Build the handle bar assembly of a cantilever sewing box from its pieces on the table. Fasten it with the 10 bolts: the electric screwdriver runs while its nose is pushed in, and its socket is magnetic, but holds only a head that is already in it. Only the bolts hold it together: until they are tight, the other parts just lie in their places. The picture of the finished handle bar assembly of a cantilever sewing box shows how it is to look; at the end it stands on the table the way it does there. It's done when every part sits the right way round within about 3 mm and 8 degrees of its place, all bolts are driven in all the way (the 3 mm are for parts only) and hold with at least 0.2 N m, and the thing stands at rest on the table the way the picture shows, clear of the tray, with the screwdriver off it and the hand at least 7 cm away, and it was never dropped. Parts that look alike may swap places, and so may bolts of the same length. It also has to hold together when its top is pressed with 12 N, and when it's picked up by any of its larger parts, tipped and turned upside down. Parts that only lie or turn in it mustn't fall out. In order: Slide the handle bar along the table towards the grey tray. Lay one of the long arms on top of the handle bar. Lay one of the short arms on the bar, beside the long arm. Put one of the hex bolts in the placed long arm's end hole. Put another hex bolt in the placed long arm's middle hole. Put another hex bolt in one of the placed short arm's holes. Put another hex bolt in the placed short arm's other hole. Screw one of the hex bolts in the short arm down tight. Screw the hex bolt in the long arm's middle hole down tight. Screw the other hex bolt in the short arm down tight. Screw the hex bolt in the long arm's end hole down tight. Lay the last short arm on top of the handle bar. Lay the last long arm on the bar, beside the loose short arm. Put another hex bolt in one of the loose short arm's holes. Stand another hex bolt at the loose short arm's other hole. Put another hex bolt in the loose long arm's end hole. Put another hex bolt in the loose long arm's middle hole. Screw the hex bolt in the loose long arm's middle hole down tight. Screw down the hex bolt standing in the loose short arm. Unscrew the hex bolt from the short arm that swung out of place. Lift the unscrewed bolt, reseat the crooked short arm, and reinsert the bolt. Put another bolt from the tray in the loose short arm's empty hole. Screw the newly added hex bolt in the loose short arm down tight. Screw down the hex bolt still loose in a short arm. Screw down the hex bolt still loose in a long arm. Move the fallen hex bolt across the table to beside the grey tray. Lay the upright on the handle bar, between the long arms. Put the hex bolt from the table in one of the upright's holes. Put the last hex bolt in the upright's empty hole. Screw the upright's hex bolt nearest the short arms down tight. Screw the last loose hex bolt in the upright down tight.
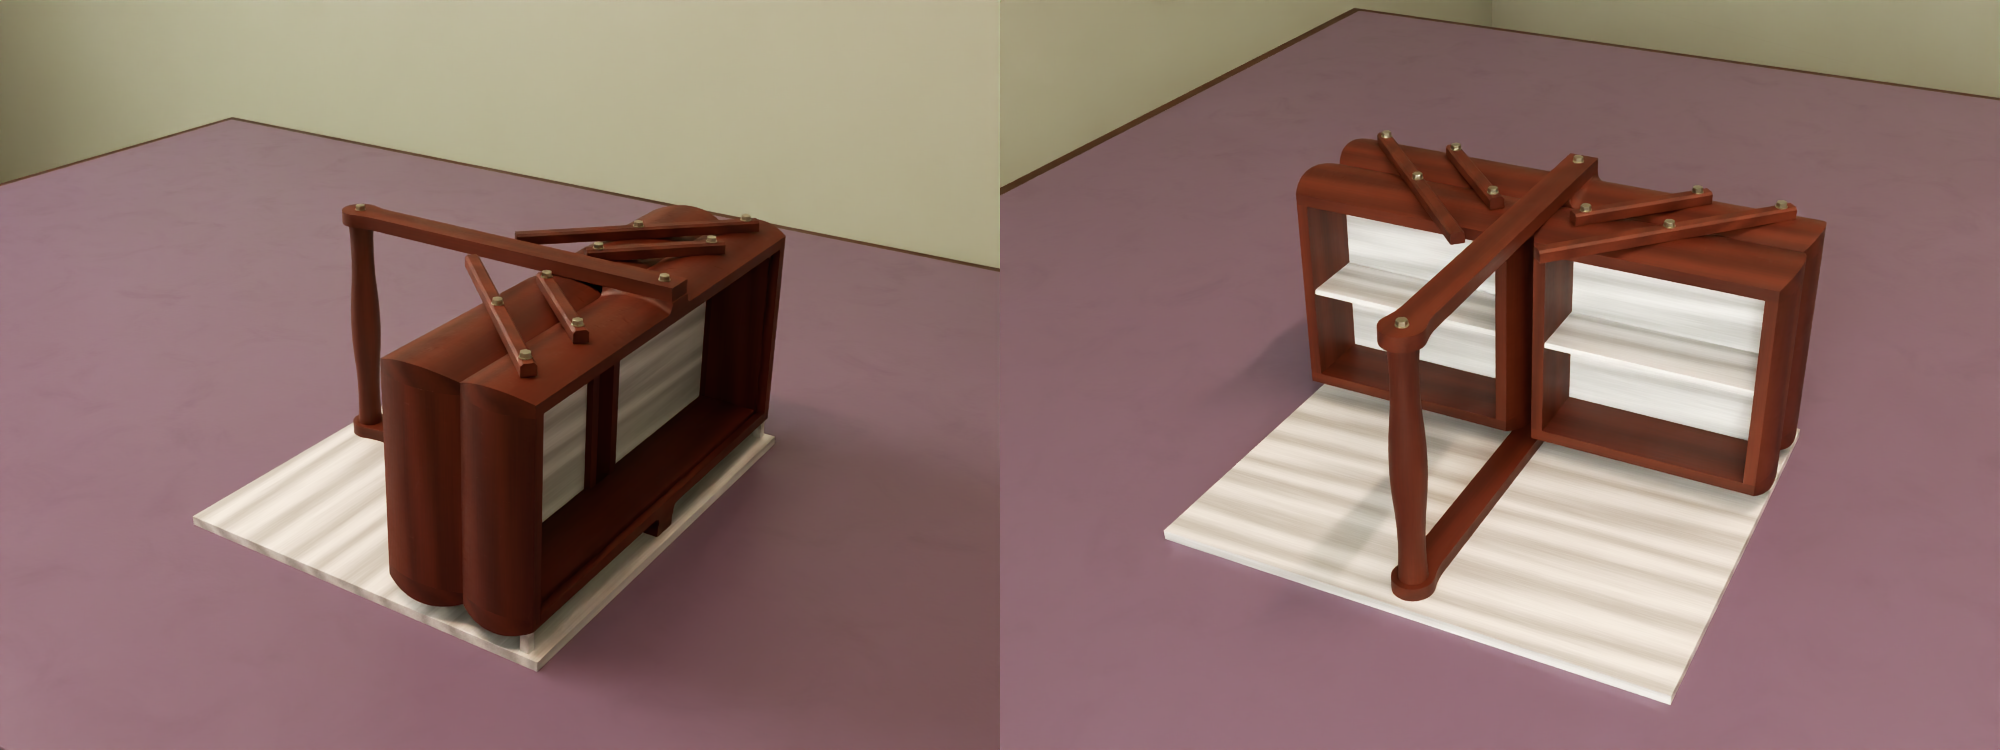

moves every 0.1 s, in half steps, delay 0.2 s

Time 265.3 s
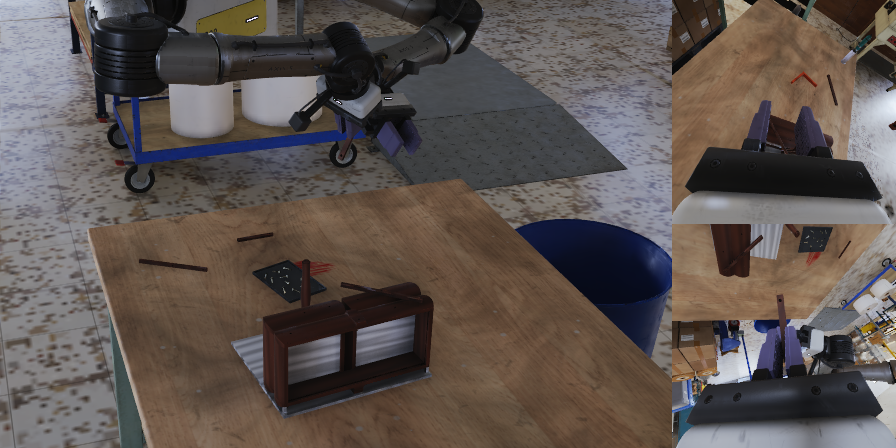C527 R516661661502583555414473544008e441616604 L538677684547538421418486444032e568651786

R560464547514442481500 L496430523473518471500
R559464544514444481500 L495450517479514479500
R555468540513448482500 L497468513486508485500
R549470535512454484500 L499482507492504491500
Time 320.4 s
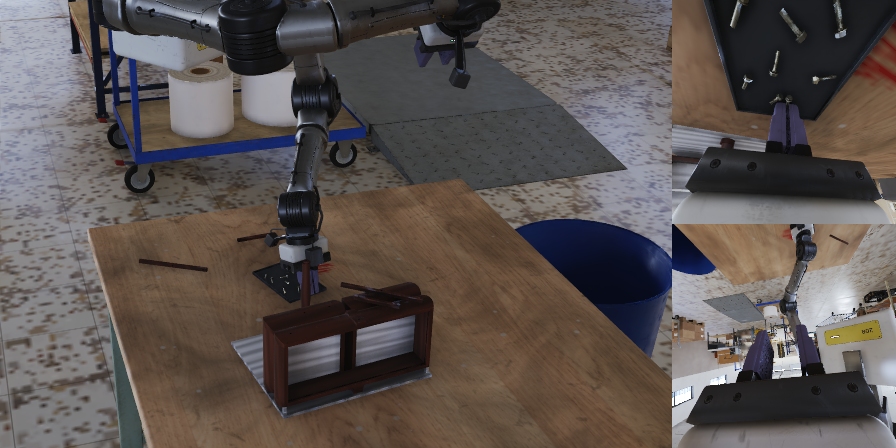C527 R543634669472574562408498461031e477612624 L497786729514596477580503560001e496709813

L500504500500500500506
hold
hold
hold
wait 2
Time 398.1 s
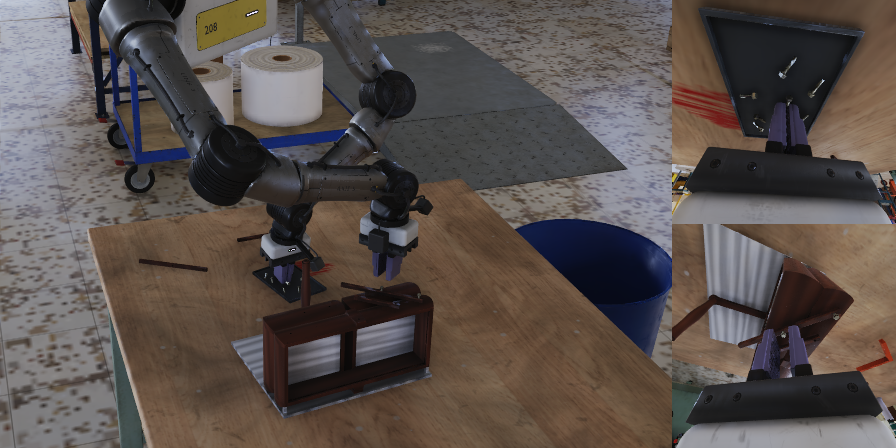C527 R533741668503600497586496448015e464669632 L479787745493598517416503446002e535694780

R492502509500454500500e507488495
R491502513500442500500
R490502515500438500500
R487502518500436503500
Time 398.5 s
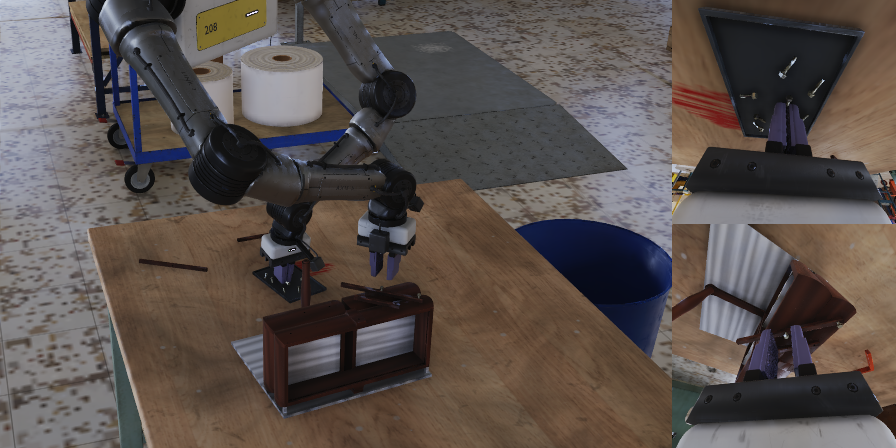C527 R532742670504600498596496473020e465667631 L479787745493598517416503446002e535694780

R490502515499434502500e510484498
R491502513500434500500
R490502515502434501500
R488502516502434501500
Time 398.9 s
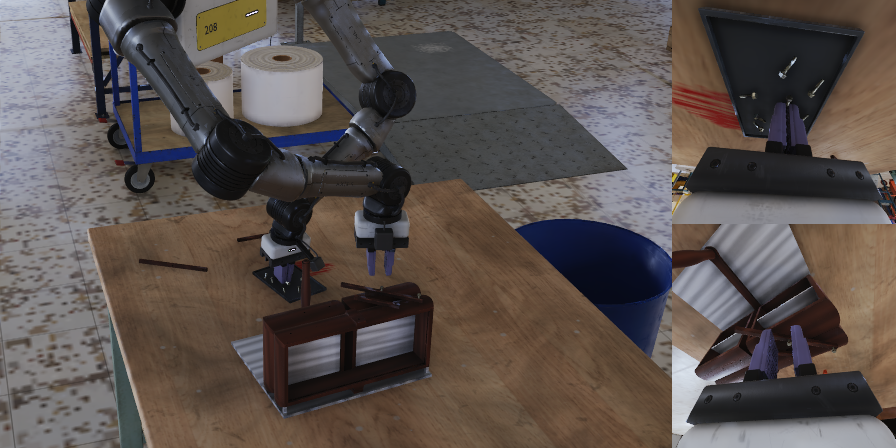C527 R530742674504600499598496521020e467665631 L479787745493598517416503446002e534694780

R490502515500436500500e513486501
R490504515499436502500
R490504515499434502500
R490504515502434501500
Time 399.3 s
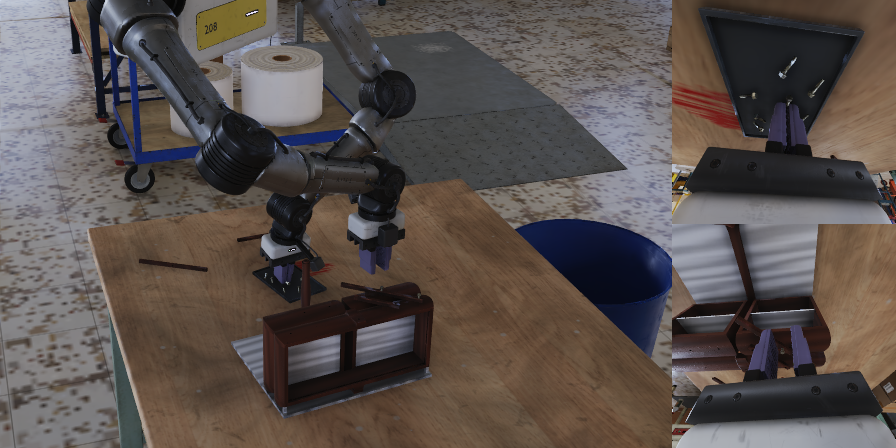C527 R528743679503600501572497570020e469662631 L479787745493598517416503446002e534694780

R490504515502434501500e514486502
R490504515502436501500
R490502518500436500500
R488502516500434500500
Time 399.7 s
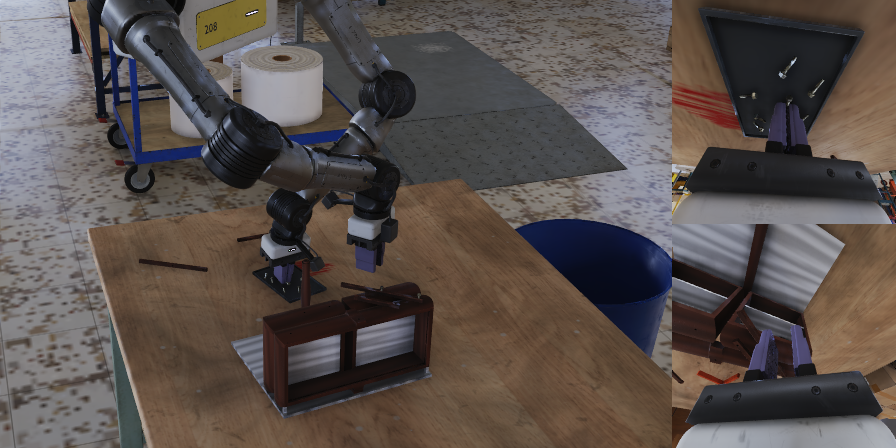C527 R525744682501600503536497593020e472660631 L479787745493598517416503446002e535694780

R490502515502434501500e516484506
R491504513500436503500
R490504515500436500500
R487504515500434500500
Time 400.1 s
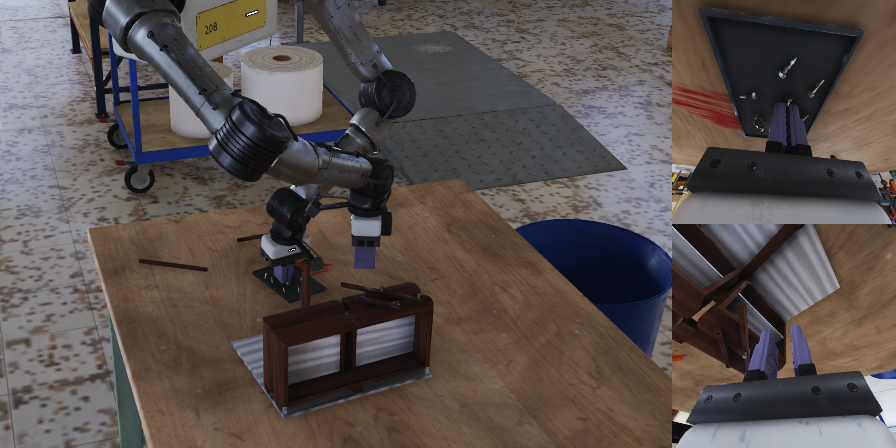C527 R522744687499600503481497598020e475657632 L479787745493598517416503446002e534694780

R488502514500434500500e516484506
R490504515502436501500 L500494500
R488504516502436501500 L500480500
R488502516500434500500 L504466495497500495500
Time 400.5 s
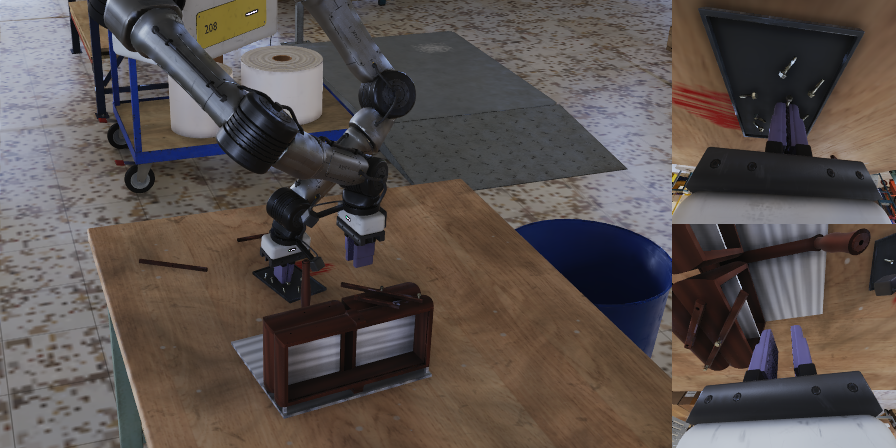C527 R519745690498600503441497581020e477654634 L479786745493598517416503446002e535694780

R490502515500434500500e519482512 L510460485489500488500
R490504515502436501500 L518460471477498477500
R490504515502434501500 L528466456465498464500
R488504516500434500500 L536470447458496457500
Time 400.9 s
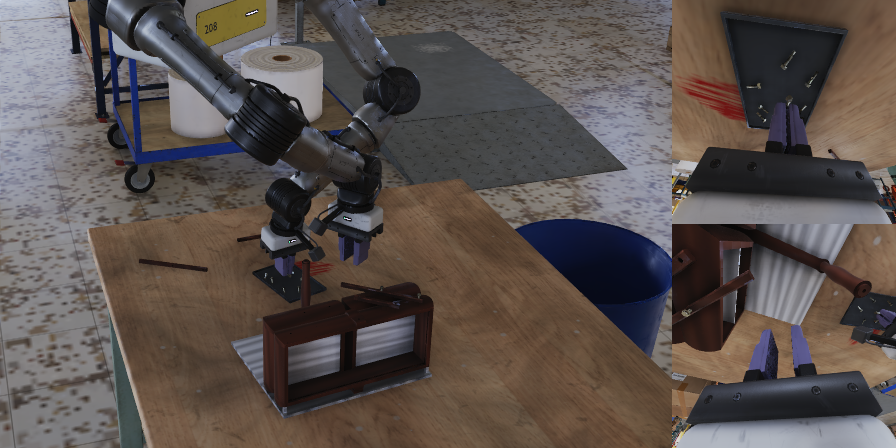C527 R516746693497600502410496543020e481651636 L481779743499599512416506445002e538691782

R488502516500436500500e511496509 L536470444455496455500
R488502516500436500500e503506505 L536470444453496456500
R488504516500434500500 L533468444451496459500
R490504518500436500500e505504507 L533466444447498461500
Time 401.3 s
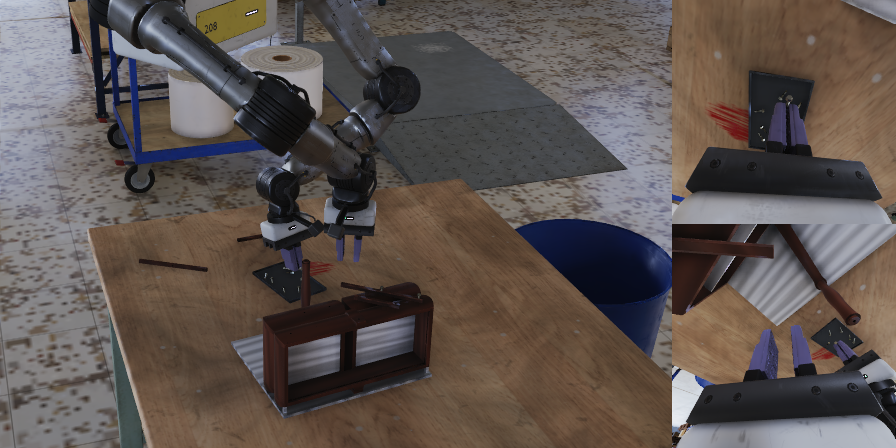C527 R513747696496600500400496496020e483650638 L488773732530594481421513440002e536693782

R494502516500440500500e499510504 L534464447445498462500
R492502512502448501500 L534464447443498465500
R492502509502456501500 L535464445441498467500
R493502508500468500500e497508500 L536466447447498469500e477516501
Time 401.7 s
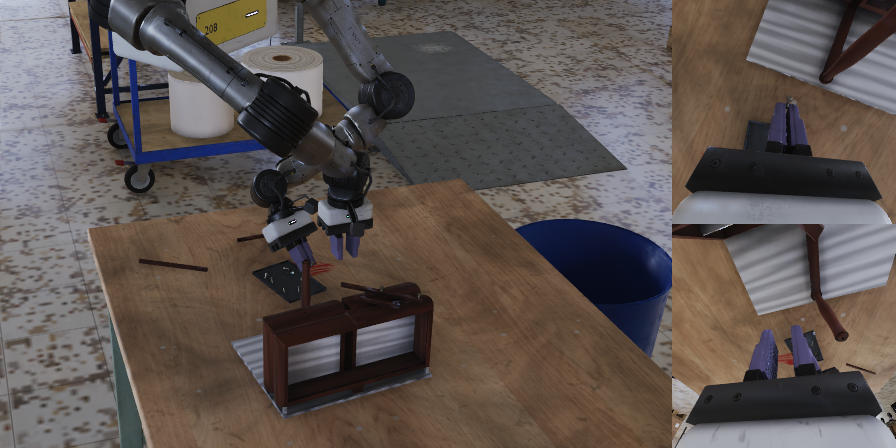C527 R510747698496600498413496451020e484651639 L495766720554568450426510434002e533696781

R496500505500480500500 L535472451459498477500
R497502503500490500500e490512496 L531484458475500486500
L533494462490500494500
R501500498 L528500471497500497500
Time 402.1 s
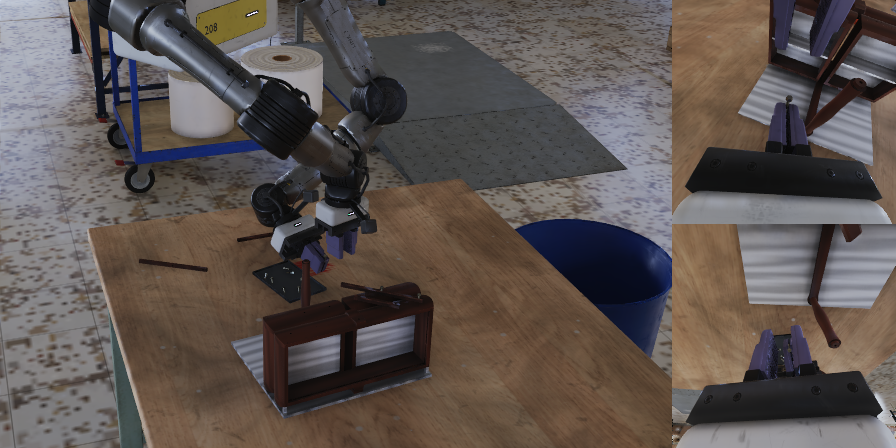C527 R509748700496600498426496433020e483653639 L504760708565534432428500431002e530697780

L516500482
L508500491
L504500495
hold
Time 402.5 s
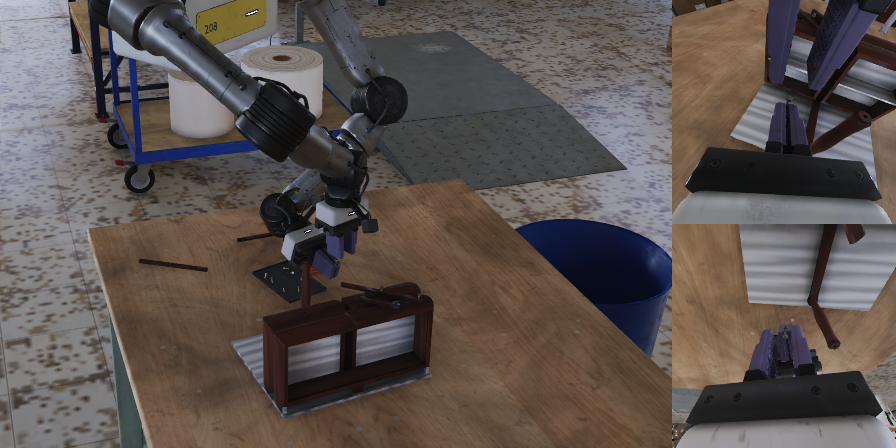C527 R509748699497600498426496433020e483653639 L508760703565532431428499431002e530696777

hold
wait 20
R500506500
R500514500
R499522502
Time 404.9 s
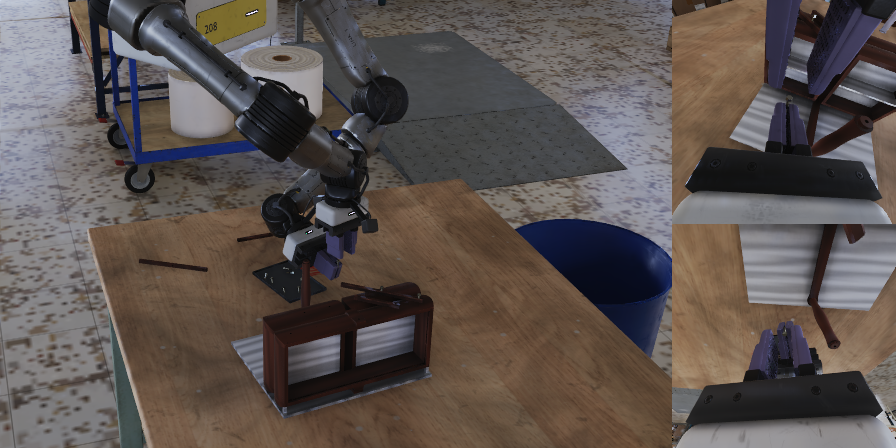C527 R509748699497600498426496433020e483653639 L508760703565532431428499431002e530696777

R497524500
R498520499
R501512498
R500506500
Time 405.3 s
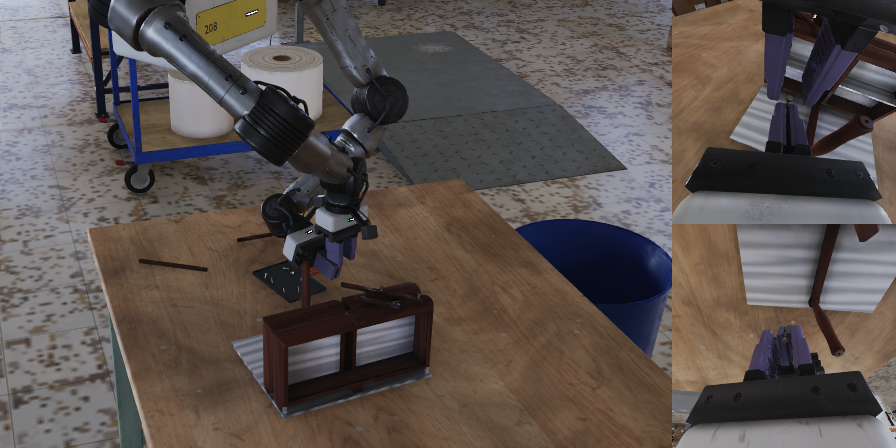C527 R509752699496600498426496433020e482656641 L508760703565532431428499431002e530696777

hold
hold
R500500500500500500480
hold
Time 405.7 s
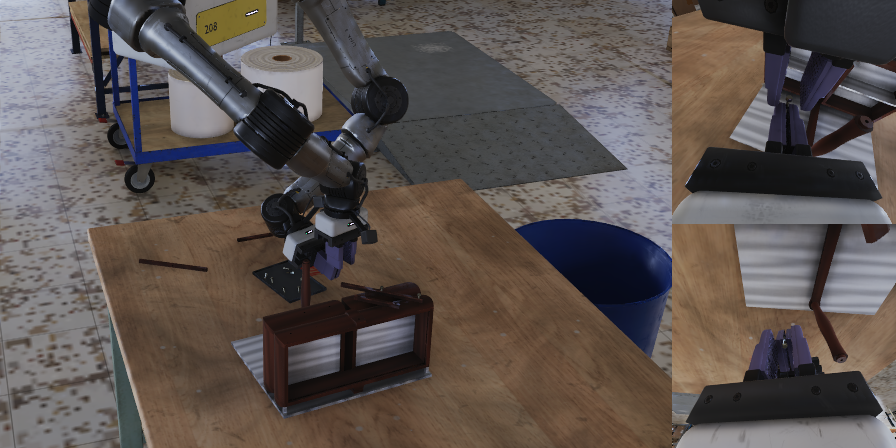C527 R509753699497600498426496433020e482657641 L508760703565532431428499431002e530696777

hold
hold
hold
hold
hold
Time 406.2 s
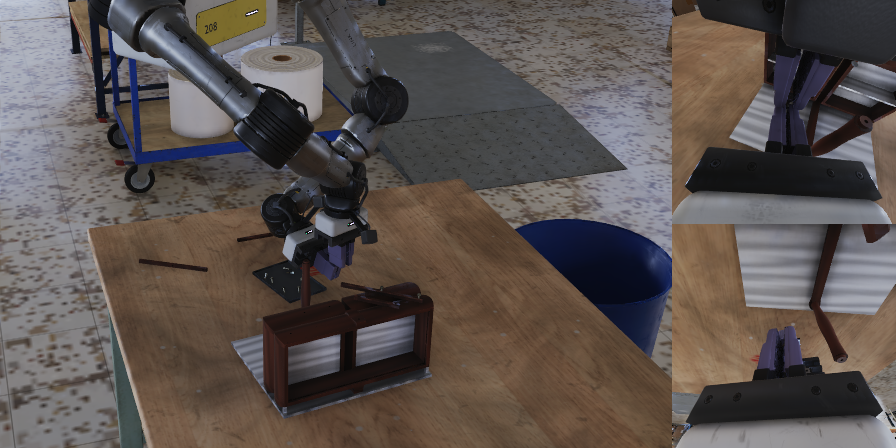C527 R509753699497600498426496433006e482657641 L508760703565532431427499431002e530696777

hold
L500500500
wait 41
L500500500500500500514
L500500500500500500512
hold
hold
hold
hold
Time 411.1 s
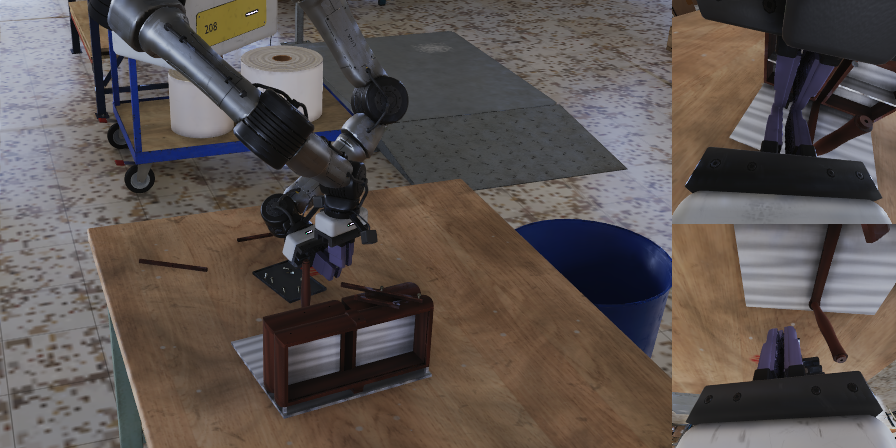C527 R509753699497600498426496433006e482657641 L508760703565532431427500431014e530696777

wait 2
L495500506
L481500521
L466502539502500501500
L451506556504500501500
R500500500 L452514564513502503496e489512528
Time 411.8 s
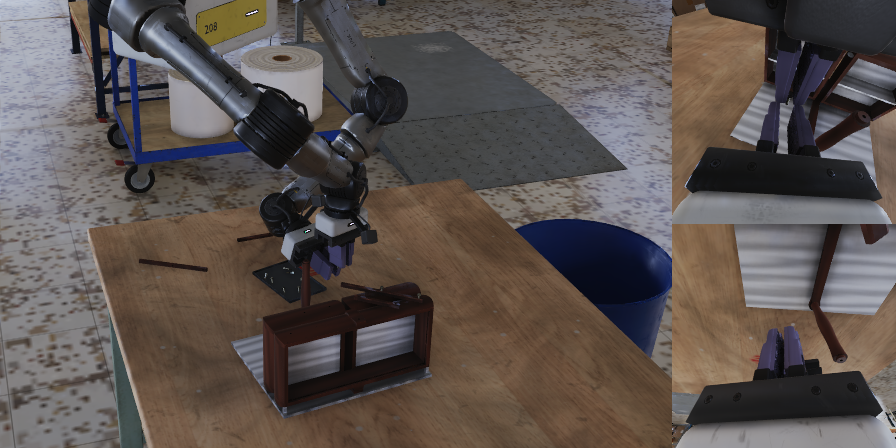C527 R509753699497600498426496433006e482657641 L506760706565532431427500431014e529697780

R501496498 L469530563532504507500
R509480489 L488542559549506508500
R521450470 L498550554559508509500
R528430453 L500554551563510513497
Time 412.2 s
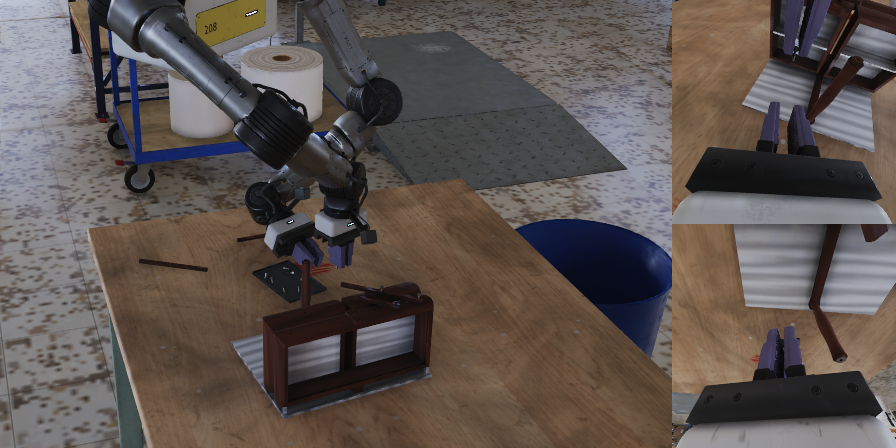C527 R509753699497600498426496433006e482656640 L497764719562546436426508433014e529698786

R533432441500498500500 L499552550563512516500
R536448435500496500500 L496546555562512520497e525482493
R538470432500492500500 L489538557560514523500
R544490426500490500500 L484530555557516526500
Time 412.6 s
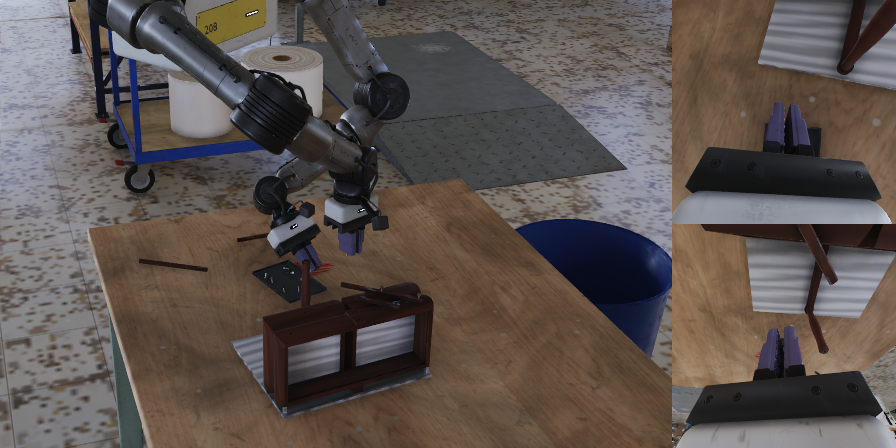C527 R516739688497600498427496432006e480644632 L497775731552576461419529449001e534695787

R545504422500490500500e491488486 L477520557551516529500e516490512
R545510419500490500500 L470512561549516535500
R541510424500490500500 L462508565548518542500e520484507
R538508432500490500500 L461506556545518543500
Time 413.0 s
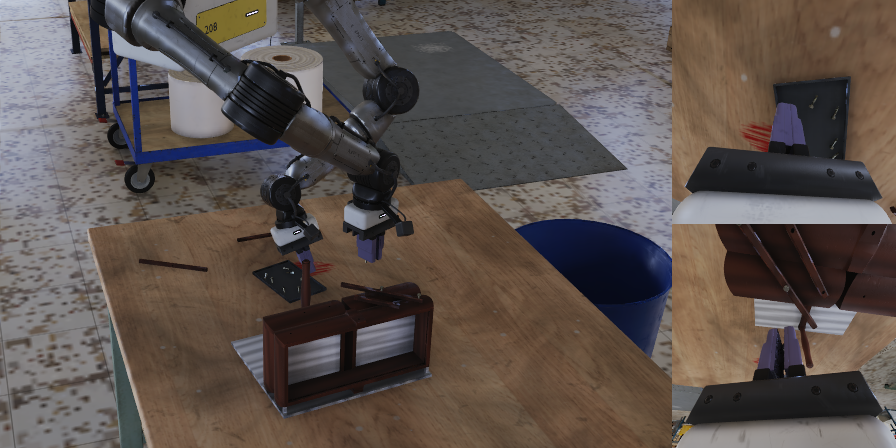C527 R525737672497600497432496427006e478641628 L493780744531595491408528471000e538692787

R531506444498492499500 L467508546538514536500
R521506458498494499500 L478512534526510525500
R515502474 L487518518515506513500
R509500487500498500500 L495522506
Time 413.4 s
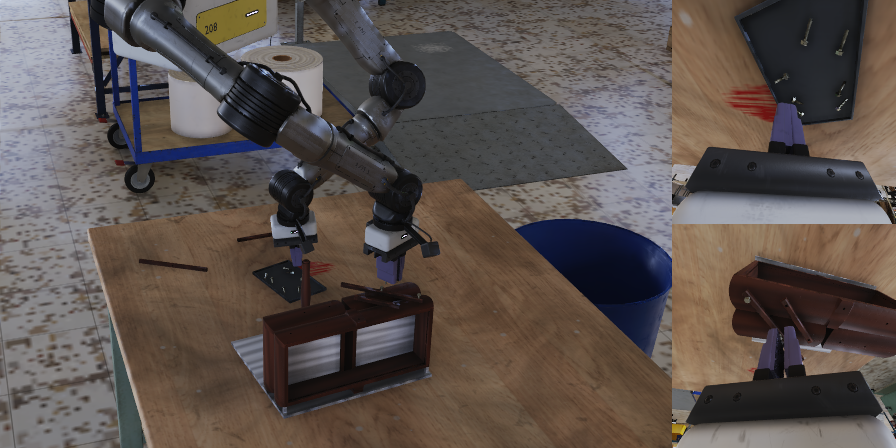C527 R533739657497600497437496422006e477642627 L486781756503598520401505489000e540690786

R504500495 L497516500
L500510497
L502504491
L503502484
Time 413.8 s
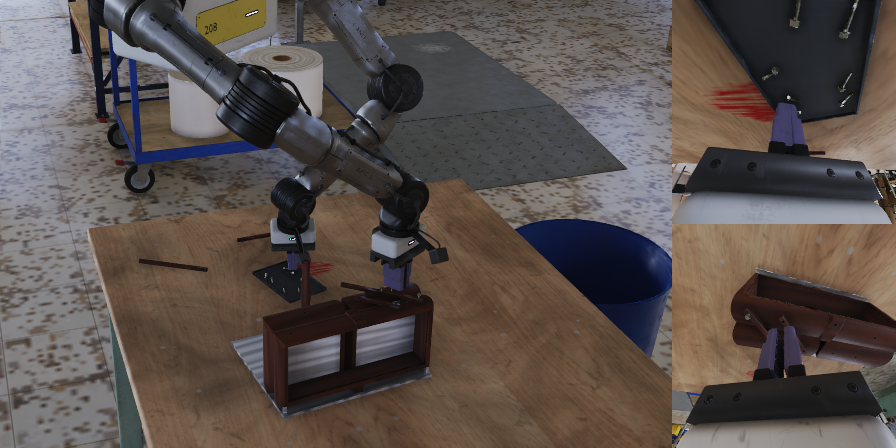C527 R534739656497600497438496422006e477643628 L485785757501597523401504490000e538692784

L502502480
L499500483
L501494490
L501488498497500500510
